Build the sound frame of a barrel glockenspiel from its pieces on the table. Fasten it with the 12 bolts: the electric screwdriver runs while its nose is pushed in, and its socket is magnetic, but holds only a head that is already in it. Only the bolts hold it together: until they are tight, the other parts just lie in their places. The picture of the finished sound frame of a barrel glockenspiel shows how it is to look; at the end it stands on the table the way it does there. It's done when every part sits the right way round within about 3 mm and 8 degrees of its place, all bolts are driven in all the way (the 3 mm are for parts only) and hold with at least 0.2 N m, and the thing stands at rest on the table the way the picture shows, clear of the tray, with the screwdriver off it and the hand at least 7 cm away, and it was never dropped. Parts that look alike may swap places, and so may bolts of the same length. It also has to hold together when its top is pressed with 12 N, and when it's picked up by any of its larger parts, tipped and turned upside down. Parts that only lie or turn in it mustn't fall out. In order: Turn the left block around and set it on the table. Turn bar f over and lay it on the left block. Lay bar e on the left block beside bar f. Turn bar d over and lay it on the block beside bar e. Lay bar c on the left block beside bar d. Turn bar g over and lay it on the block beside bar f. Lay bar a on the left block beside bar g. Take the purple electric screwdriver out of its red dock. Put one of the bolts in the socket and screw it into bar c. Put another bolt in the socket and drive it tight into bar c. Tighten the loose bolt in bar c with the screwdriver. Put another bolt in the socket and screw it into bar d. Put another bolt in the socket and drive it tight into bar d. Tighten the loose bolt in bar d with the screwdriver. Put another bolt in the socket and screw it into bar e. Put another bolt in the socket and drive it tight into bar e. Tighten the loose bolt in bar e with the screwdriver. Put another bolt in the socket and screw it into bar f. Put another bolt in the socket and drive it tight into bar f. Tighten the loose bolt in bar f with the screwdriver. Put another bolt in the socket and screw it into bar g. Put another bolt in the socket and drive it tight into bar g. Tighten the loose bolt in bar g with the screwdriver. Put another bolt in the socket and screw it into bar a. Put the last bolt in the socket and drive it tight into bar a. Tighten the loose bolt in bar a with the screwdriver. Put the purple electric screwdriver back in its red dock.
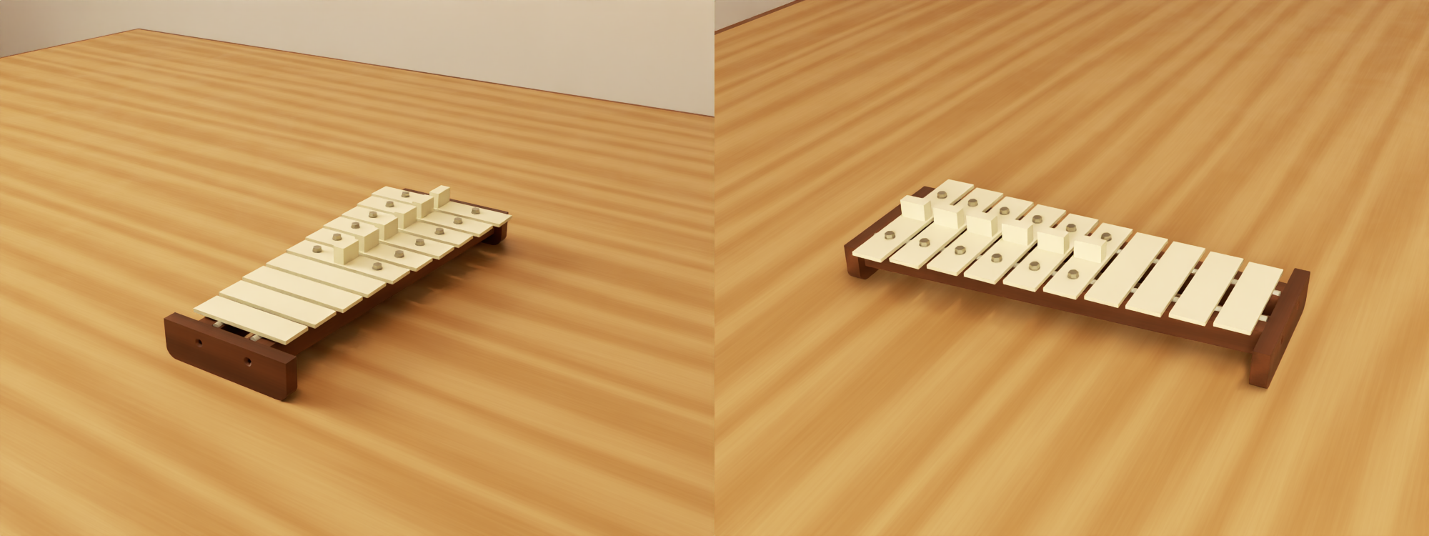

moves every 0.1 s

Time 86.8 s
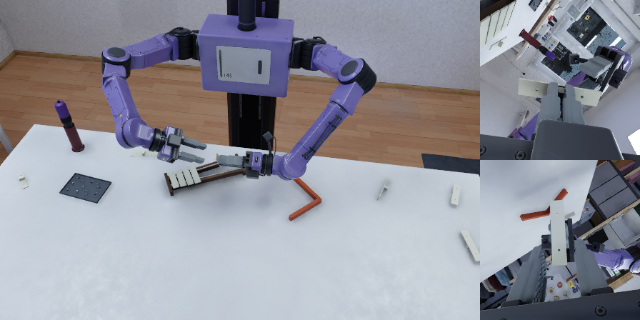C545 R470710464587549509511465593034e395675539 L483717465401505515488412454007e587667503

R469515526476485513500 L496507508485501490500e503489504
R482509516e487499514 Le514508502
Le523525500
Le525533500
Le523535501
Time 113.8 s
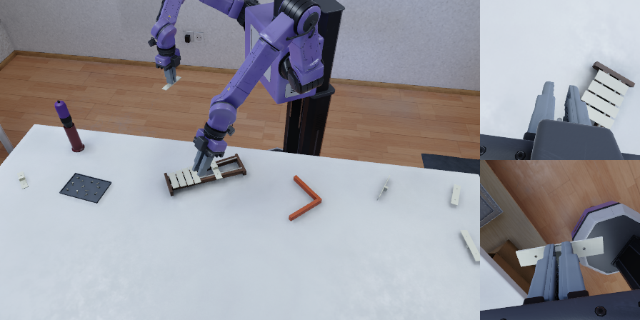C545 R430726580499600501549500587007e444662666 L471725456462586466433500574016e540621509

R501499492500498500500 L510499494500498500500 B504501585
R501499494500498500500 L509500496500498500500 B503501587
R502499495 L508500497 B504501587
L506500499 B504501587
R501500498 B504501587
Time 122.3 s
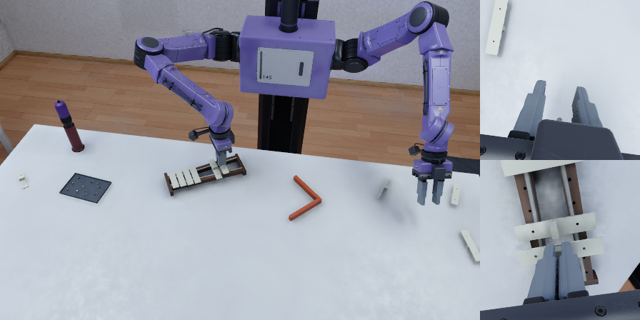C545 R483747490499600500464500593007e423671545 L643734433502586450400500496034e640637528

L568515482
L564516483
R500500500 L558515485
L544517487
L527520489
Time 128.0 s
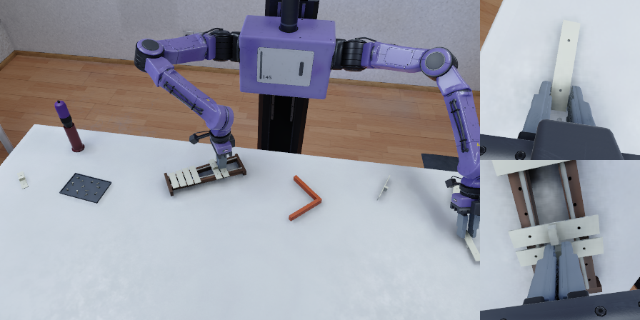C545 R483750490500600500465500594007e423673545 L671756420502586449400500496023e655667519

hold
L500500500500500500496
hold
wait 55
R500501500500500500509 L500499500500500500492
L500496501
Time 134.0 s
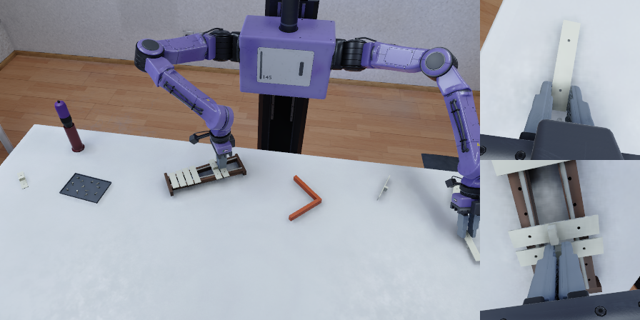C545 R483750490499600500465500594016e423673545 L671756420502586449400500496021e655668519

L500491501
L499481500
R500499500 L496473500501500501500
R500496500 L484471503503499505500
R500492500 L469475508507498511500e500488507
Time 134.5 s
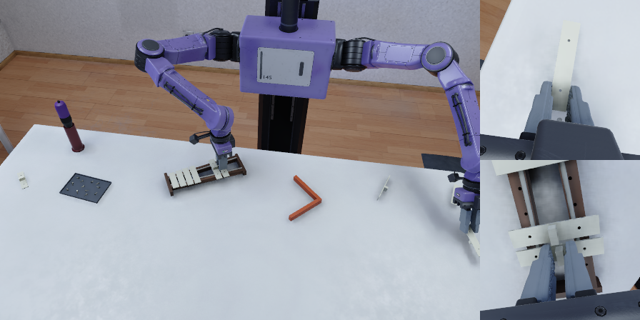C545 R483750490499600500465500594016e423673544 L670748420501586450400498496020e655663521

R501484500500499500500 L451481513512497518500
R503476498499497499500 L438484518516496524500
R511469492495490494500 L429484520518496527500
R519465485490482488505 L425484522520495528500
R530461477484473483500 L424484522521496528500
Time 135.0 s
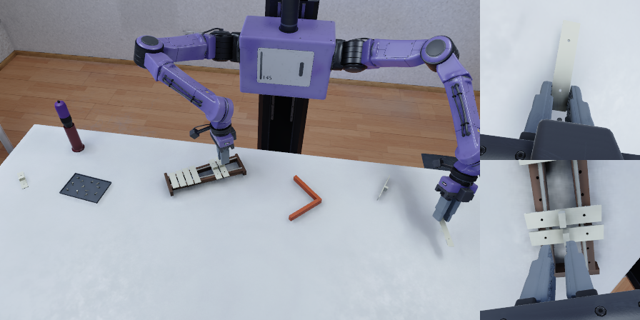C545 R486741488505600496457506590021e422670547 L646741427475591467406470486020e653660521

R537458471479467480497 L424485523521496528500
R542456468474464480500 L424485523522496528500
R543454468470463481500 L424484523523496527500
R542454468467465483500 L425483522524496527500e493508487
R539454468465466484500 L425483521524497526500
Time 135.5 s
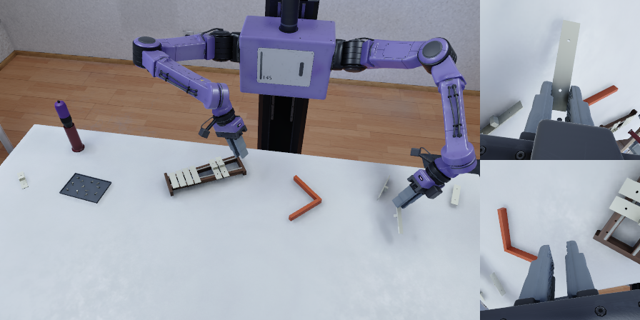C545 R502722476539588473427547550018e420673549 L615735436443582492424444467020e650660517

R537457469465470486500 L426482522524497526500
R535463472467475488500 L427481522525498525500
R530478477475483492500 L428479522526498525500
R525494481484490495500 L428478521526499524500
R519505486 L428479521526499524500
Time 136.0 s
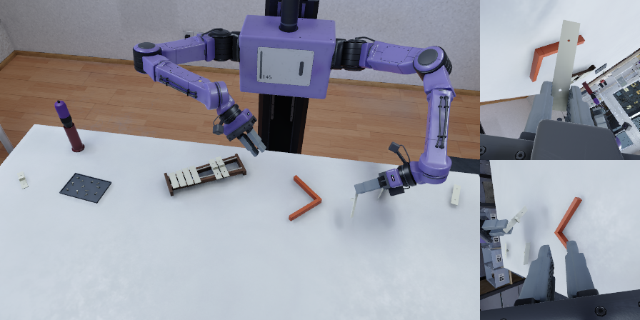C545 R516710465562566458427568501018e421676546 L584727444418555515447437443020e645664511

R515509490 L428480521526500524500
R509507494 L428480520527501523500
R504504497 L429479520527502523500
R501502499 L429479520527502523500
L430480520527503522500
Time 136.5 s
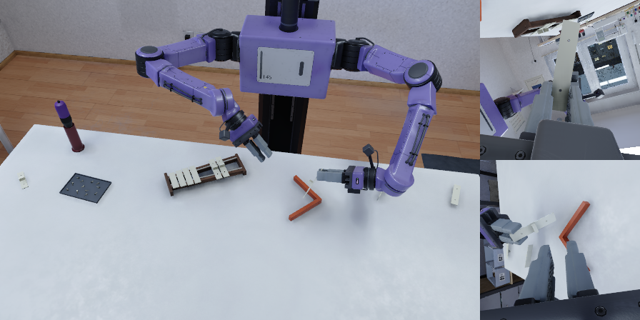C545 R520712462563565457428569498018e423677543 L555718452406518530465448422020e637671503

L432480519526504521500
L437482517524504520500
L451485514519503516500
L467490509513502511500
L483494504507501506500
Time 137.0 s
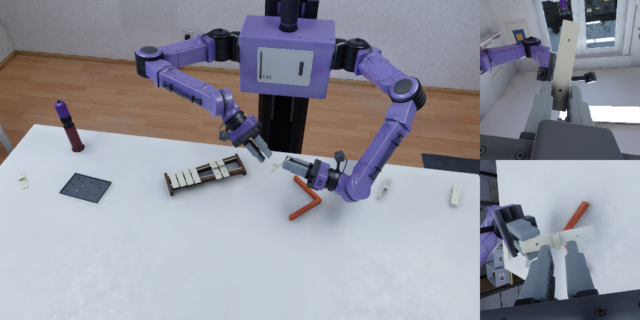C545 R520712462563565457428569498018e423678543 L531712459408484536471466410020e627681497

hold
hold
hold
hold
L500500501
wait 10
R500500500
R501501499
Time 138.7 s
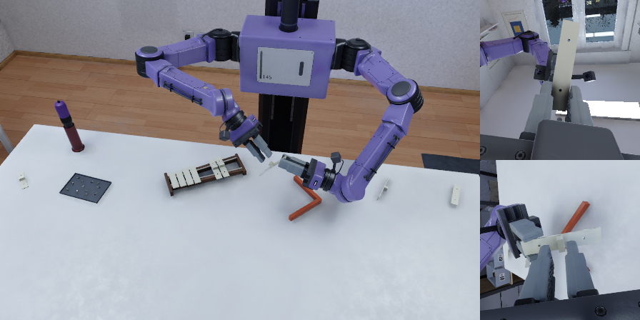C545 R520712462563565457428569498018e423678543 L530711459409481536471468410020e626682497

R503503498
R505507495
R507510493
R508510493500499499500
R508508494
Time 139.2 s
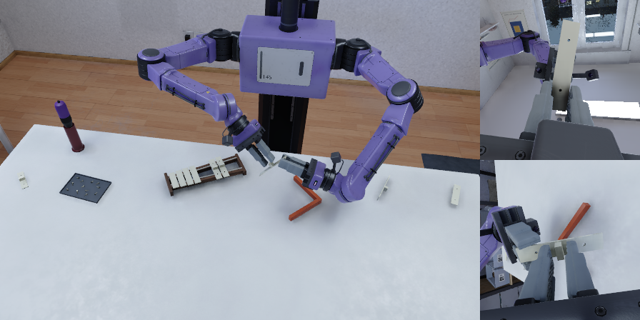C545 R522716460564564458428570498018e425678540 L530711459409481536471468410020e626682497

R505505496
R503503498
hold
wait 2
R500499500500500500482
hold
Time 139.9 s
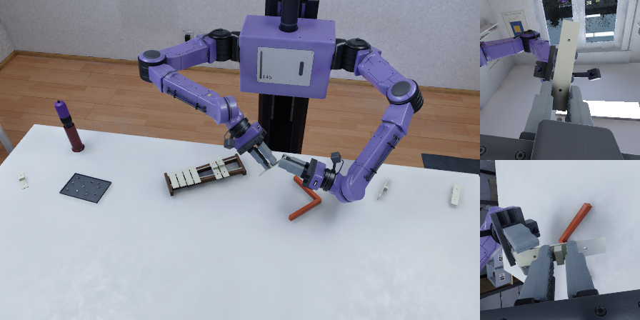C545 R523717459564564458429570498018e426679539 L530711459409481536471468410020e626682497

hold
R500500500
L500500500
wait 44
L500500500500500500514
hold
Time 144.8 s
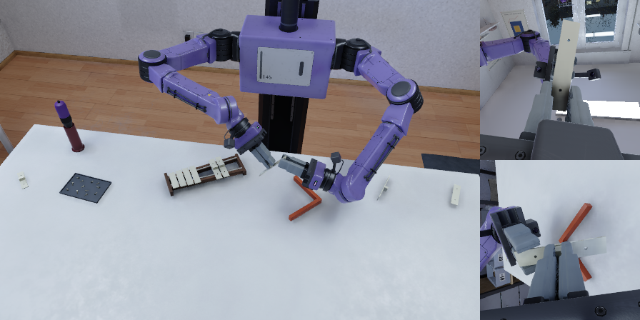C545 R523717459564564458429570498007e426679539 L530711459409481536471468410026e626682497

hold
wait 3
L501500500
L504500499
L508501497
L516504494
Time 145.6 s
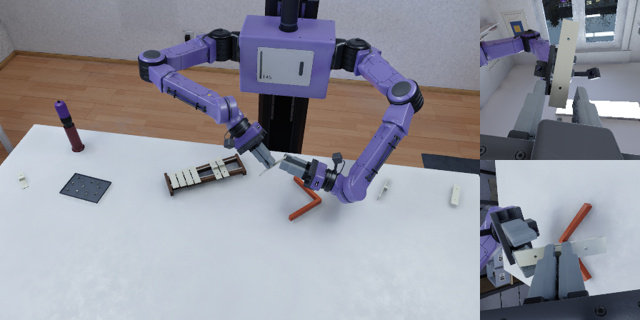C545 R523717459564564458428570498007e426679539 L531711459409481536471468410034e626682497

L524506492497500500500
R499500501 L531509493490499501500
R496502503503502501500 L537510496480497502500
R489508511510507503500 L542513500469497503500
R480515519519513506500 L547514502460497504500
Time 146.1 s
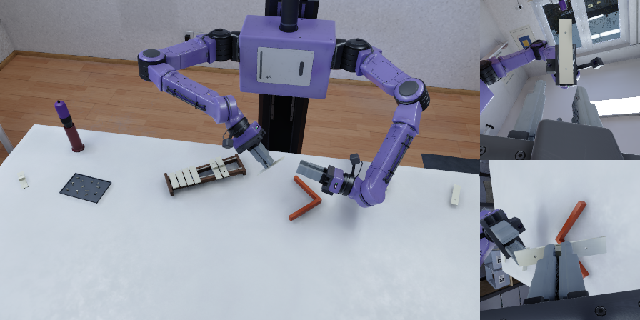C545 R521718461561568459427569505007e425679540 L545716457408488537475447419034e632683499

R470523529528520509500 L550516503454498504500
R462529535533526511500 L551517503452500505484
R457532540535531514500 L551518503451502505500
R454532542535535516500e499485507 L550518503451504505500
R454530543533537519500 L551518503451506505500
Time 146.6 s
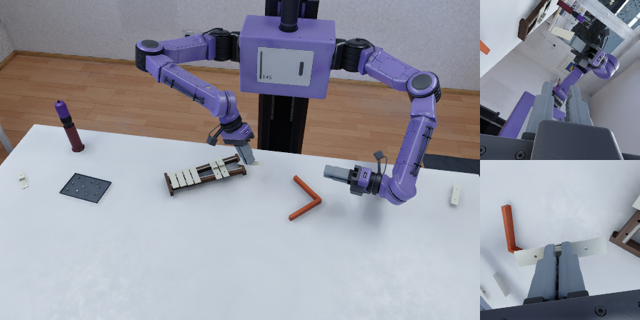C545 R505730476534591477432541560007e424672544 L566723458408508539480406473018e643681505

R454529543530537520500 L552518504452508506500
R456527542525536521500 L554517504452511506500
R461527538520532520500 L554516505453513506500
R472526528514524516500 L553516505454515506500
R483524517509515510500 L552516504454516506500
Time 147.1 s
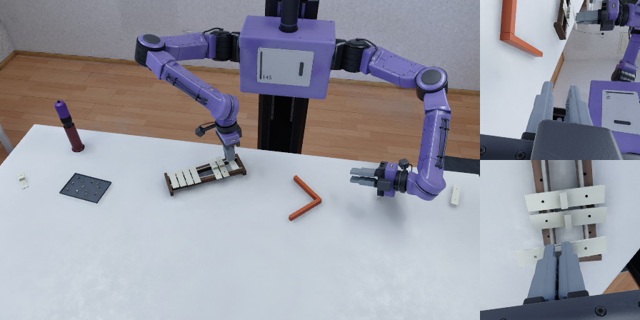C545 R489742490504600498462503592007e424668545 L589730460413528541490410542018e651682512

R493521508 L552517503455518506500
R498516504 L552517502456520506500
R500511502 L552517503457523506500
L551517504458525506500
L552517505459526506500
